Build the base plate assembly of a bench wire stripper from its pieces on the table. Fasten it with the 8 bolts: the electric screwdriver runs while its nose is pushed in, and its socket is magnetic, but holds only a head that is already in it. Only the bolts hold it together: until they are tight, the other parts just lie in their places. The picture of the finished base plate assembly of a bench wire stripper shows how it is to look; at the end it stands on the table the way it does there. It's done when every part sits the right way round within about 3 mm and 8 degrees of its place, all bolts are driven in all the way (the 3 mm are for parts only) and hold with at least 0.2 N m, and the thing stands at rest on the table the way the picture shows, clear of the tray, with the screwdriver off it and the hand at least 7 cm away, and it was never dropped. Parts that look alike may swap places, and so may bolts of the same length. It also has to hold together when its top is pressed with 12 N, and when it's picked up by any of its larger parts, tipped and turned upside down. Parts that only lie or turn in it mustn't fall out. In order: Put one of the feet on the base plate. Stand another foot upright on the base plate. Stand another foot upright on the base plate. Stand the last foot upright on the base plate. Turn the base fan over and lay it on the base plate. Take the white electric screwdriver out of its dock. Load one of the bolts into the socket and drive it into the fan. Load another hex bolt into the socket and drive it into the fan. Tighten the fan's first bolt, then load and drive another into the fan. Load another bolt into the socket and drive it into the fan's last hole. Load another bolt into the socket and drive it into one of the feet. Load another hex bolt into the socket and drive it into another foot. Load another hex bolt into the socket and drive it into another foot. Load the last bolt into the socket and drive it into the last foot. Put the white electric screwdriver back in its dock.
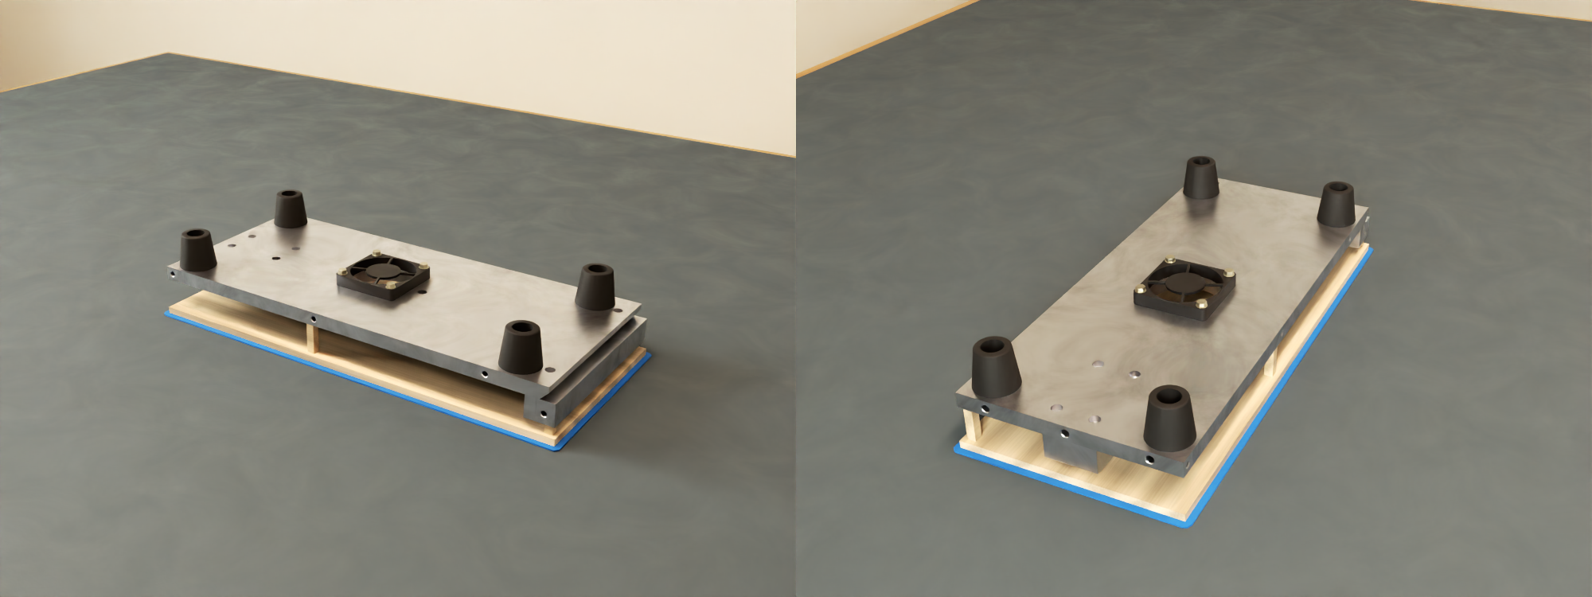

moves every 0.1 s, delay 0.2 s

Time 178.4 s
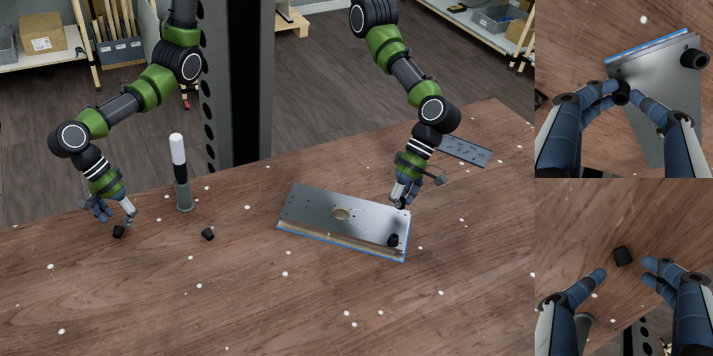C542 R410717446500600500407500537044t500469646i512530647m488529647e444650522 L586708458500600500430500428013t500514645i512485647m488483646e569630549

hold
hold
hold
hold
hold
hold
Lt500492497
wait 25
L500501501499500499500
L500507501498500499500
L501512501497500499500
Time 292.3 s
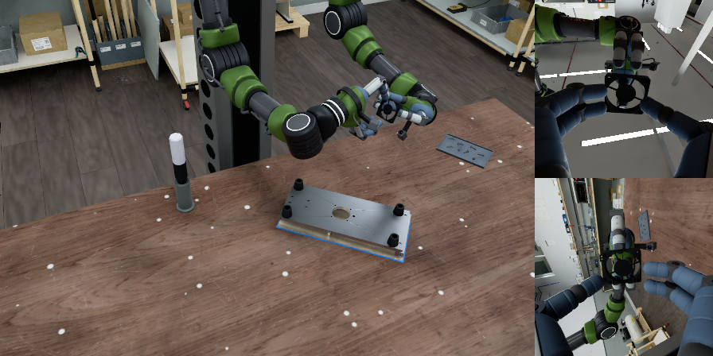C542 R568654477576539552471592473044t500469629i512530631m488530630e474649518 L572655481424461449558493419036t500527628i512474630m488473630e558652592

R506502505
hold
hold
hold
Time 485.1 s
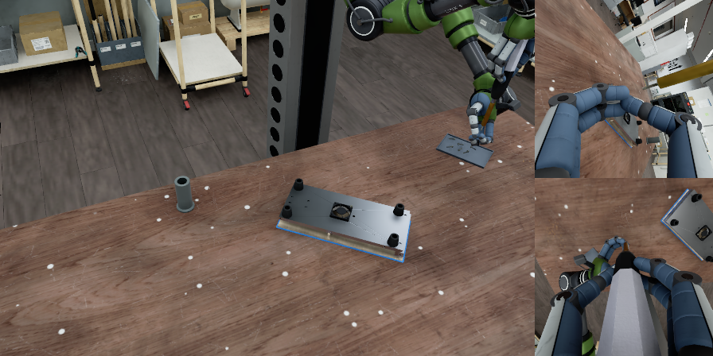C542 R634633486498600499408498460019t500484645i512520646m488518646e564621530 L631679485459521411445417506000t500505629i512497631m488496631e631629594

hold
hold
hold
hold
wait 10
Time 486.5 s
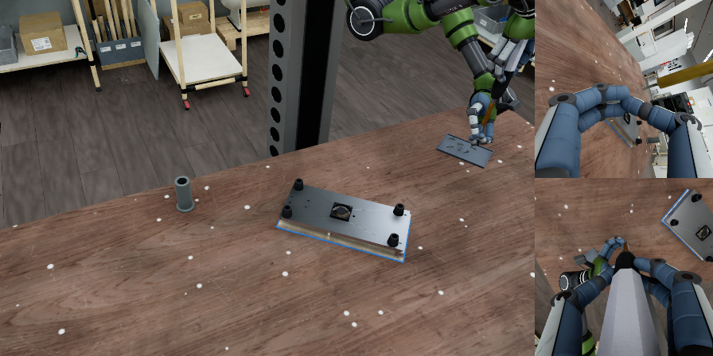C542 R634633486498600499408498460019t500484645i512520646m488518646e564621530 L631679485459521411445417506000t500505629i512497631m488496631e631629594

hold
hold
hold
hold
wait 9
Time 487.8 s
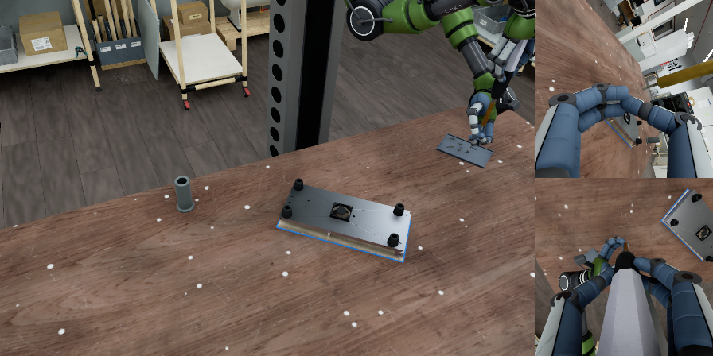C542 R634633486498600499408498460019t500484645i512520646m488518646e564621530 L631679485459521411445417506000t500505629i512497631m488496631e631629594

hold
hold
hold
hold
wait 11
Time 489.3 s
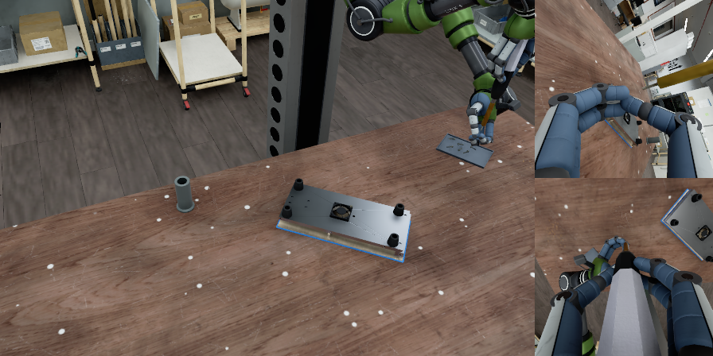C542 R634633486498600499408498460019t500484645i512520646m488518646e564621530 L631679485459521411445417506000t500505629i512497631m488496631e631629594

hold
hold
hold
hold
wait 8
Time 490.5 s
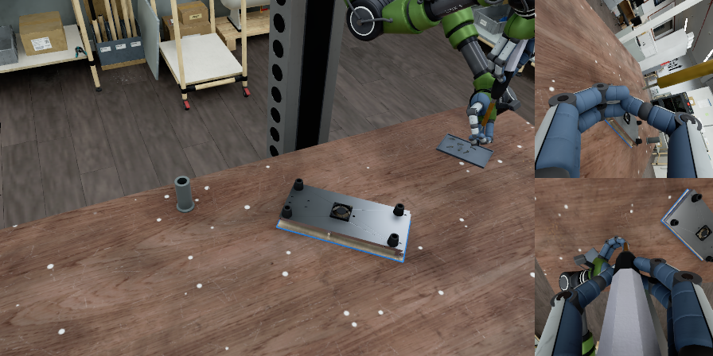C542 R634633486498600499408498460019t500484645i512520646m488518646e564621530 L631679485459521411445417506000t500505629i512497631m488496631e631629594

Li500499500
Lt500503500i500497500m500498499
Lt500507500i500493500m500494499
Lt500508501i500492500m500492500
hold
Lt500503500
Li500498500
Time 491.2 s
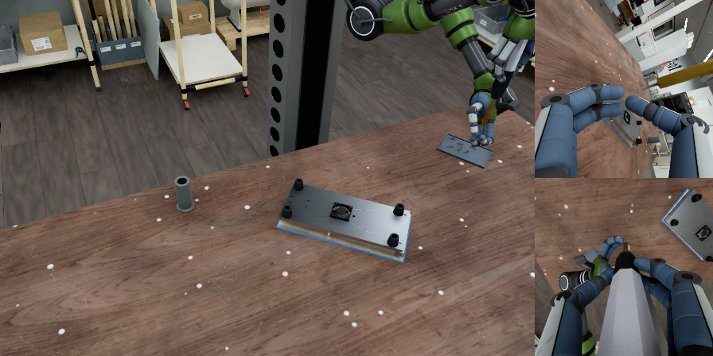C542 R634633486498600499408498460019t500484645i512520646m488518646e564621530 L631679485459521411445417506006t500512630i512489630m488489631e631629594

hold
R496499500500502500500 L500498504
R486502497500505500500 L503496511500500499500
R472506493500509500500 L507496518500501497500
R457512488500513500500 L511499523500503491500
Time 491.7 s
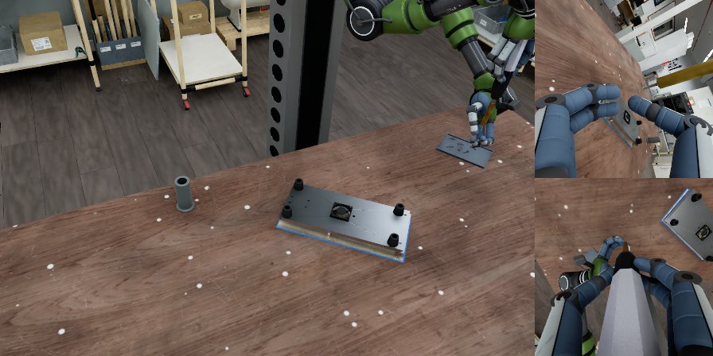C542 R633633485498600499408498462019t500484645i512520646m488518646e563621530 L631679486459521411444417506009t500513629i512487631m488488631e631630596

R447517485499516499500 L514504524499506484500
R442522483499518499500 L515511524499511476500
R440524482500519500500 L515515523499514470500
R439524481500519500500 L516519523499516467500
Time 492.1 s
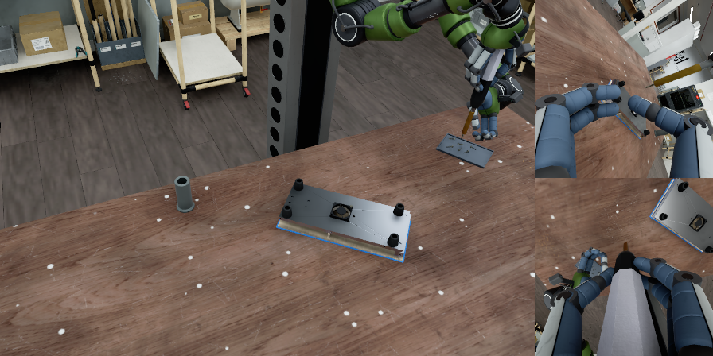C542 R617639480499600499402499478019t500484645i512520646m488518646e553628533 L636680493458527414433427510009t500513629i512487631m488488631e631633602

R439523481500519500500 L516521524498517466500
R439523481499519500500 L516521524498519466500
R439523482499519500500 L516521525498520466500
R440525482499519500500 L515521525499521466500
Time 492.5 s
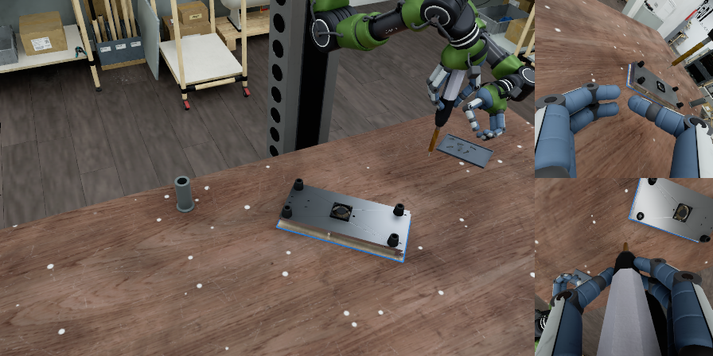C542 R597647473499600500400499500019t500484645i512520646m488518646e540634538 L641688501456543421413457526009t500513629i512487631m488488631e634632603

R441526482500519500500 L515521525500521467500
R441525483500519500500 L515520524500522467500
R441524483500519500500 L515520524501523468500
R440524482499519500500 L515520524501524469500
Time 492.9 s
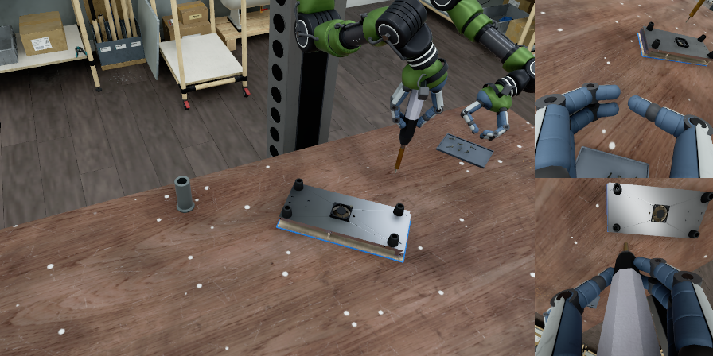C542 R578656466500600500402500522019t500484645i512520646m488518646e531638543 L646695510457559431412492548009t500513629i512487631m488488631e635632603

R439525482499519500500 L516520524503524469500
R438524481499519500500 L516520524504525470500
R442524482500518500500 L516520524505525470500
R453524485500515500500 L516521523506526471500
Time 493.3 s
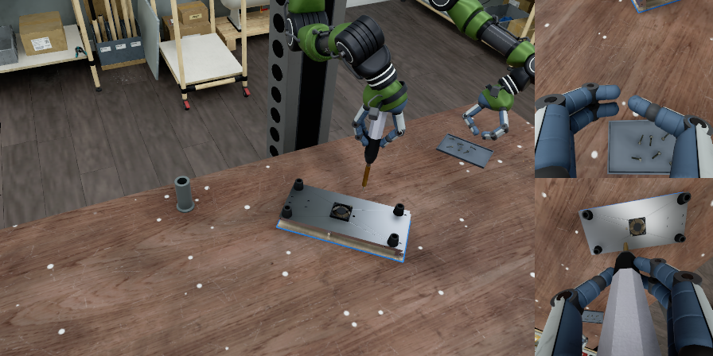C542 R557665459501600499410501543019t500484645i512520646m488518646e525639547 L651703518464575444431519570009t500513629i512487631m488488631e634633603

R466524490499511500500 L516523524507526471500
R482520496 L516523524509525471500
R493514499 L515524525510525471500
R499507501 L516523526512525472500
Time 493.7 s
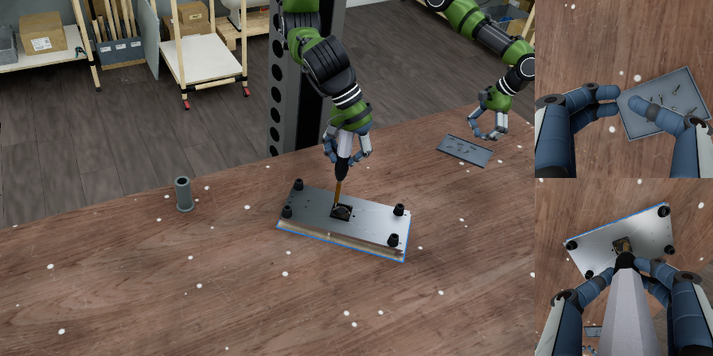C542 R544674454501600499417501556019t500484645i512520646m488518646e522640548 L657711526477588460464531588009t500513629i512487631m488488631e631633603

R500504501 L515523524512523474500
R501502502 L512523519510517480500
R501502502 L507522513507511487500
L503515507
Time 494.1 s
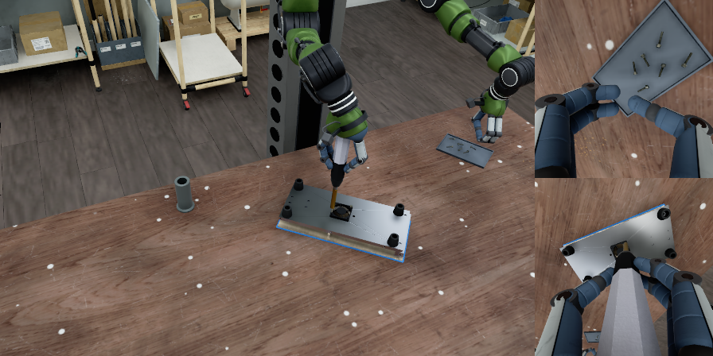C542 R544676454501600499417501556019t500484645i512520646m488518646e521640549 L662719534496597476497524597009t500513629i512487631m488488631e627634603

L501507503
hold
L500500502500500499500
hold
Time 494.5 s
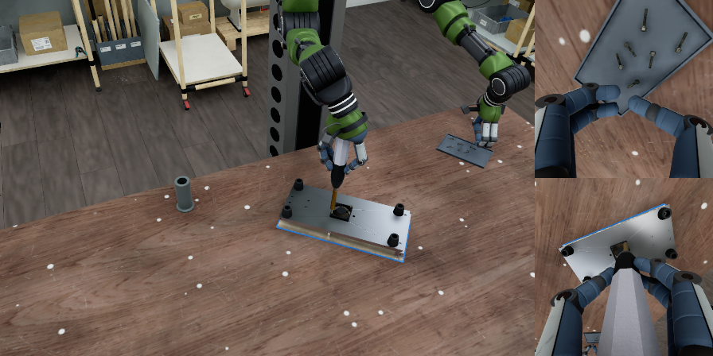C542 R544677454501600499417501556019t500484645i512520646m488518646e521640549 L663723535500598479503521598009t500513629i512487631m488488631e627634602

hold
hold
hold
hold
hold
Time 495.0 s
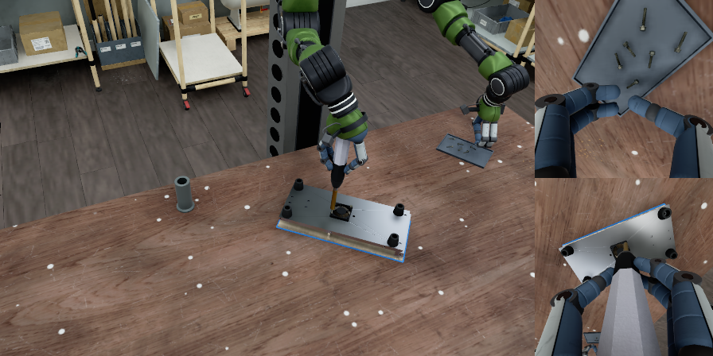C542 R544677454501600499417501556019t500484645i512520646m488518646e521640550 L663723535500598480503520598009t500513629i512487631m488488631e626634602

hold
hold
hold
hold
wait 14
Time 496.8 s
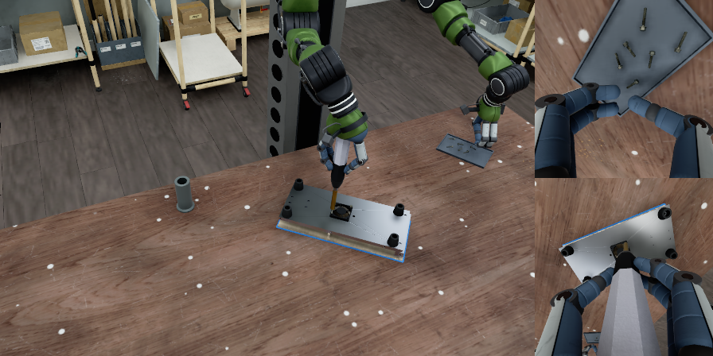C542 R544677454501600499417501556019t500484645i512520646m488518646e521640549 L663723535500598480503520598009t500513629i512487631m488488631e626634602

hold
hold
hold
hold
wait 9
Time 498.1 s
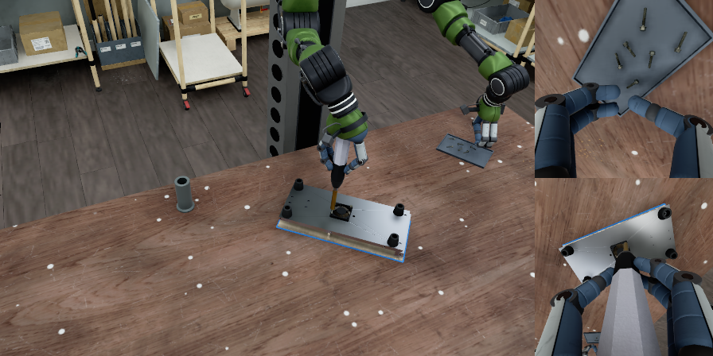C542 R544677454501600499417501556019t500484645i512520646m488518646e521640549 L663723535500598480503520598009t500513629i512487631m488488631e626634602

hold
hold
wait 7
R500498501
R500499501
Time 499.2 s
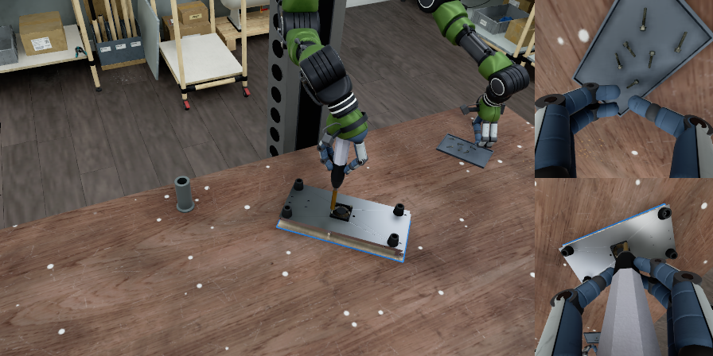C542 R544677454501600499417501556019t500484645i512520646m488518646e521640549 L663723535500598480503520598009t500513629i512487631m488488631e626634602

R500500501
R500500502
hold
hold
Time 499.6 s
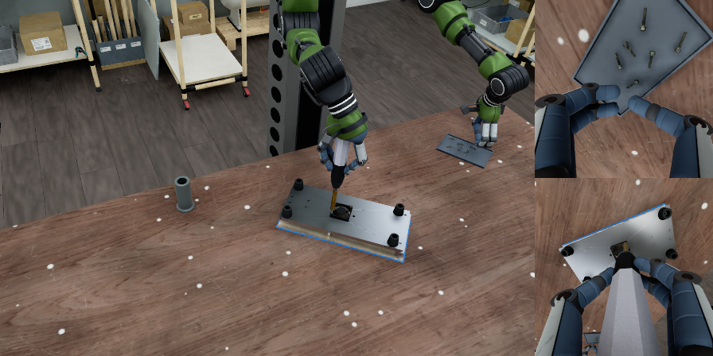C542 R544678454501600499417501556019t500484645i512520646m488518646e521640550 L663723535500598480503520598009t500513629i512487631m488488631e626634602

hold
hold
hold
hold
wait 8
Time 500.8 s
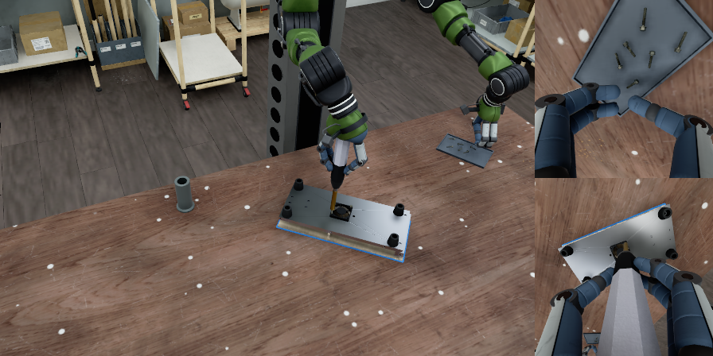C542 R544678455501600499417501556019t500484645i512520646m488518646e521640550 L663723535500598480503520598009t500513629i512487631m488488631e626634602

R500499501
R500500501
R501502502
R501502502
R500502502
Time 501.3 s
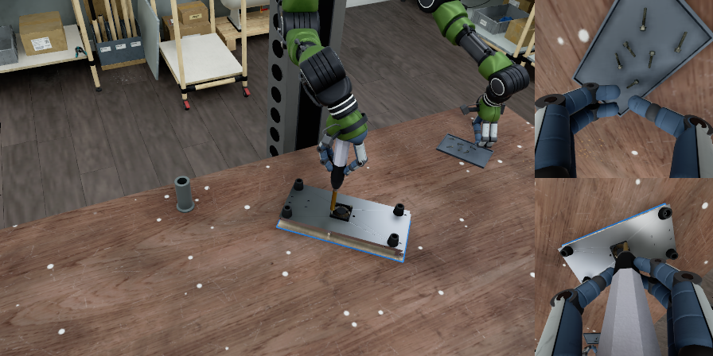C542 R544678454501600499417501556019t500484645i512520646m488518646e521640550 L663723535500598480503520598009t500513629i512487631m488488631e626634602

R500503502
R500504501
R500503501
R500503501
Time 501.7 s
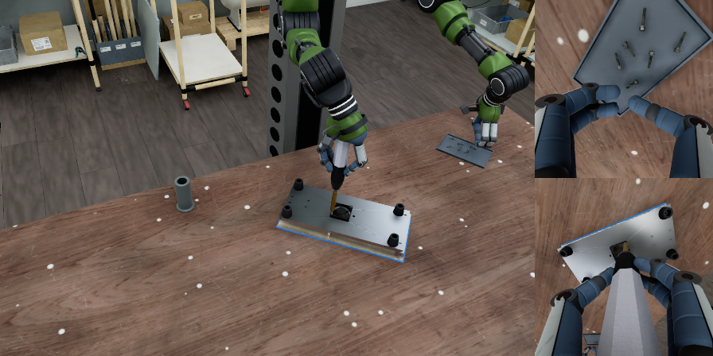C542 R544679455501600499417501556019t500484645i512520646m488518646e521640550 L663723536500598479503520598009t500513629i512487631m488488631e626634602

R500502501500500500500
R500501501
hold
hold
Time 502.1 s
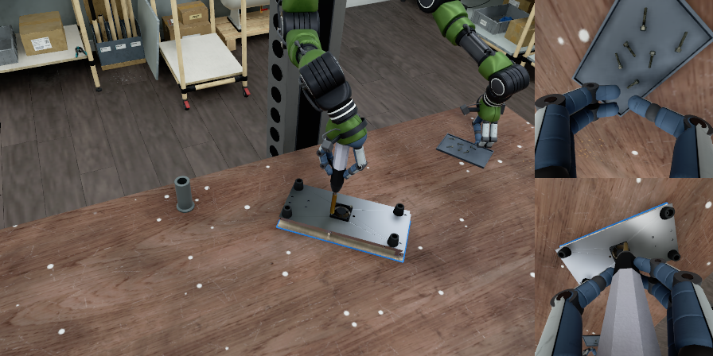C542 R544681454501600499417501556019t500484645i512520646m488518646e521640550 L663723535500598479503520598009t500513629i512487631m488488631e626634602

hold
hold
hold
hold
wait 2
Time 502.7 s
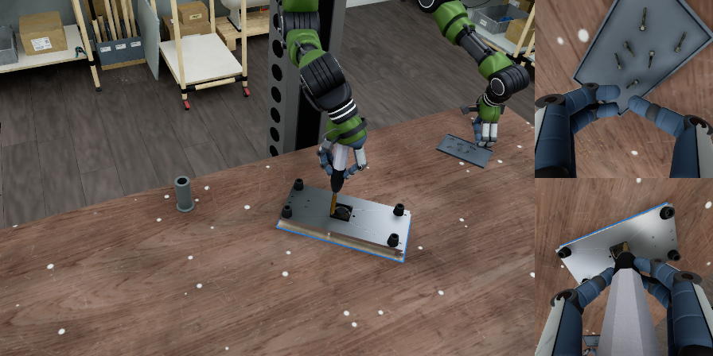C542 R544681454501600499417501556019t500484645i512520646m488518646e521640550 L663723535500598479503521598009t500513629i512487631m488488631e626634602

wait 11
R500502501
hold
hold
hold
hold
hold
hold
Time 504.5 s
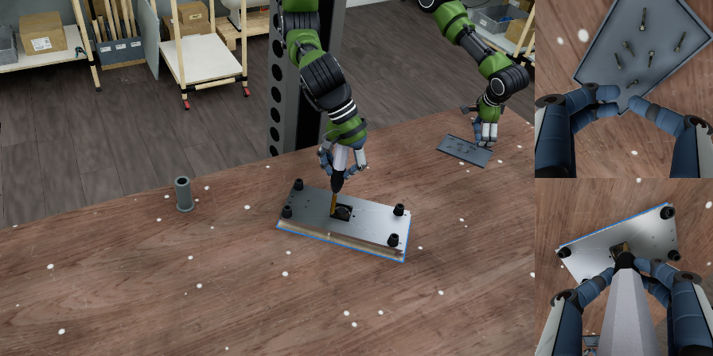C542 R544681454501600499417501556019t500484645i512520646m488518646e521640550 L663723536500598479503521598009t500513629i512487631m488488631e626634602

hold
R500503502
hold
hold
R500503501 L500502501t500499500i500501500m500501500
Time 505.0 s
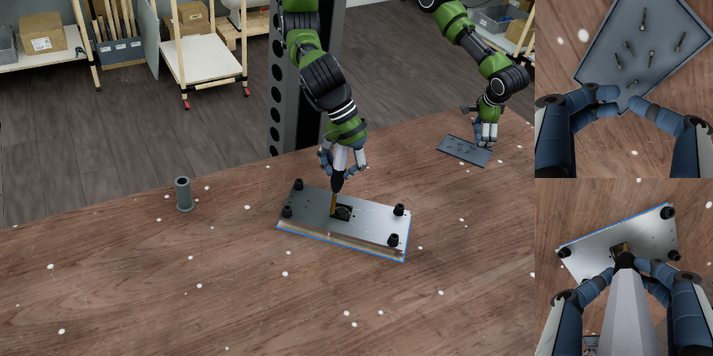C542 R544681455501600499417501556019t500484645i512520646m488518646e521640550 L663723536500598479503521598009t500513629i512487631m488488631e626634602

R500504501 L501506502t500497498i500502499m500503498
L501509502t500495497i500504498m500505498
L501510502t500494497i500504498m500505498
L500510501
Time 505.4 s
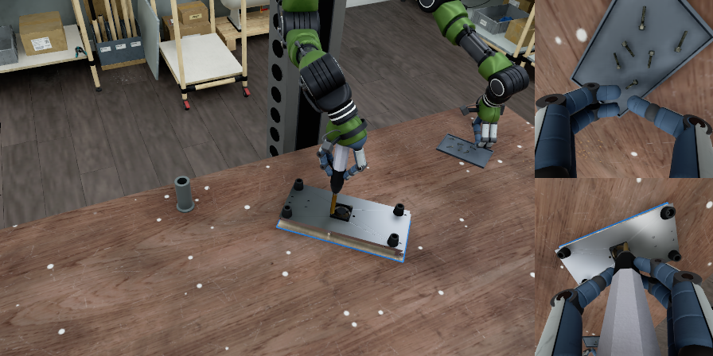C542 R544682454501600499417501556019t500484645i512520646m488518646e521640550 L664724536500598479503520598004t500511628i512489630m488490630e627634601

R499504501 L500509501t500497499i500503499m500503499
L500508501t500504503i500499502m500498502
L500507501m500497502
L500505501t500498503i500503502m500503502
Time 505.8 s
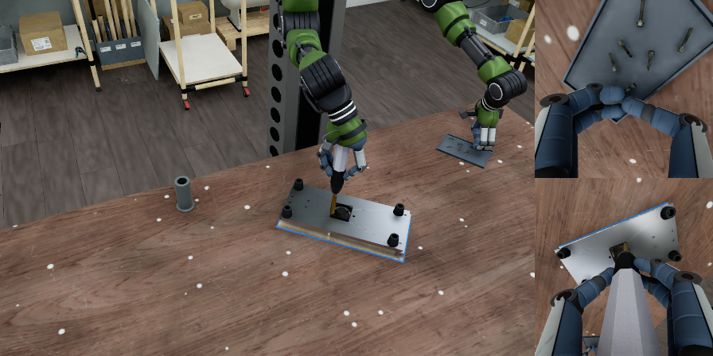C542 R544682454501600499417501556019t500484645i512520646m488518646e521640550 L664728536500598479503520598000t500507627i512492629m488493629e628633600

R500504502m500477490 L500504501t500496501
L500504501i500504500m500504500
Lt500500501i500502499m500502499
R500504501 L499504501t500498499i500504498m500504498
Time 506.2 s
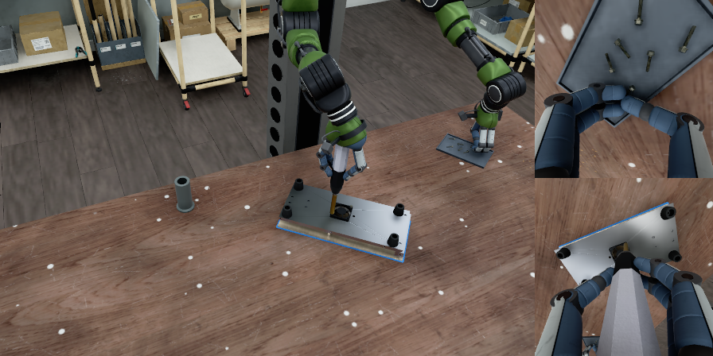C542 R544682455501600499417501556019t500484645i512520646m488518646e521640550 L664729536500598479503521598000t500505628i512494631m488495631e628632599

Lt500496498i500505497m500505497
R500504501 L499502501
L499499501t500499500i500501499m500502499
L499496502t500500501i500501500
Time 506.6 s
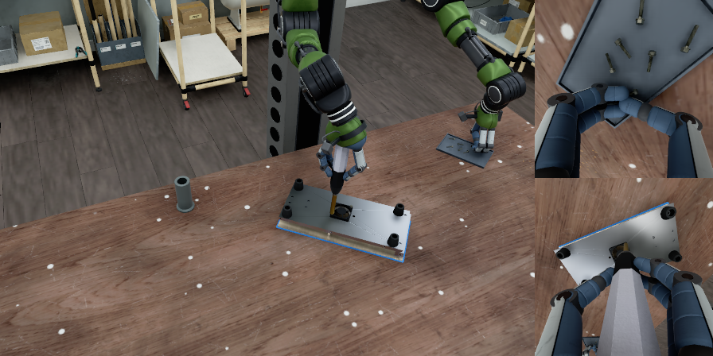C542 R544682454501600499417501556019t500484645i512520646m488518646e521640550 L664729536501598479503521598000t500503627i512497629m488496629e628632598

R500504502 L499493501
L499490501
R499504502 L500488500t500499500
L500489501m500503499
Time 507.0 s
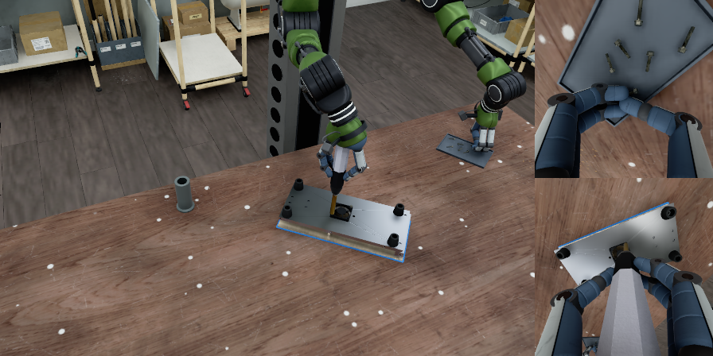C542 R544683454500600499417501556019t500484645i512520646m488518646e521640550 L664728536500598479503521598000t500504628i512496630m488496630e628633600

L500491501
L500494501i500502499
R500504501
L500498500
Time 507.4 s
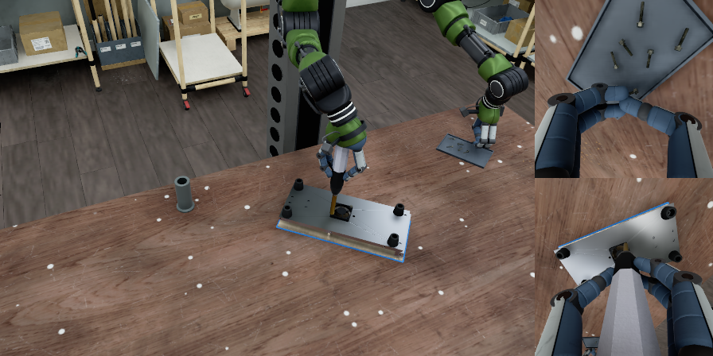C542 R544683454501600499417501556019t500484645i512520646m488518646e521640550 L664725536500598479503521598000t500504628i512496630m488496630e627634601

R500505501
hold
hold
hold
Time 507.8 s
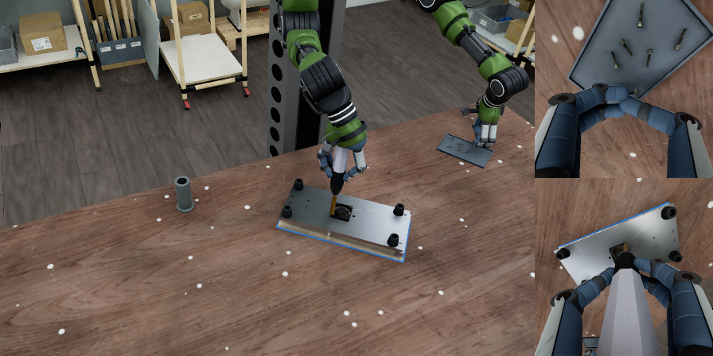C542 R544683454501600499417501556019t500484645i512520646m488518646e521640550 L664724536500598479503521598000t500504628i512497630m488496630e627634601

hold
hold
hold
hold
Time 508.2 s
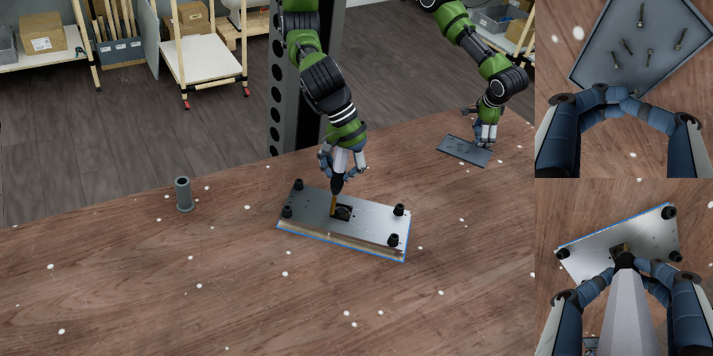C542 R544683454500600499417501556019t500484645i512520646m488518646e522640550 L664724536500598479503521598000t500504628i512497630m488496630e627634601

hold
hold
hold
hold
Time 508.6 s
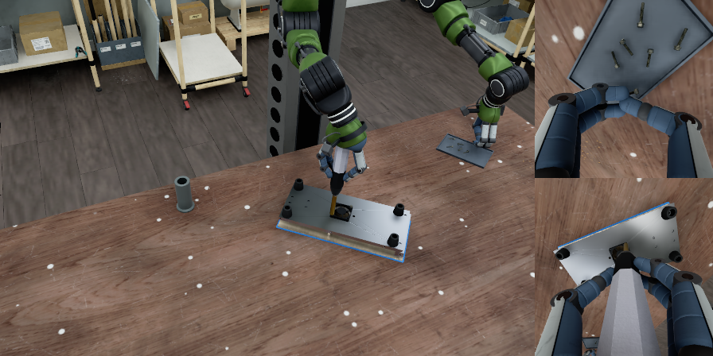C542 R544683454500600499417501556019t500484645i512520646m488518646e521640550 L664724536500598479503521598000t500504628i512497630m488496630e627634601

R499504502
hold
hold
R500504501
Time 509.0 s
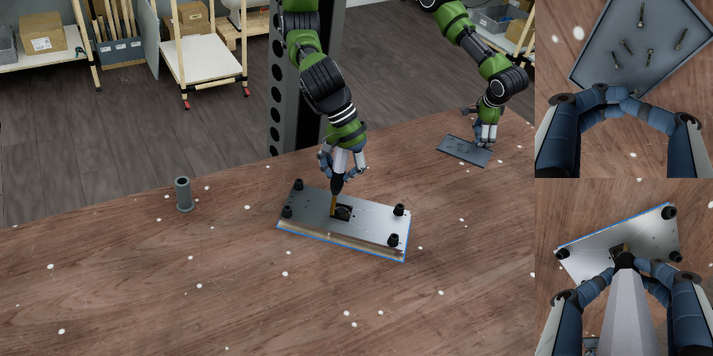C542 R544683454501600499417501556019t500484645i512520646m488518646e521640550 L664724536500598479503521598000t500504628i512497630m488496630e627634601

hold
R500504501
hold
hold
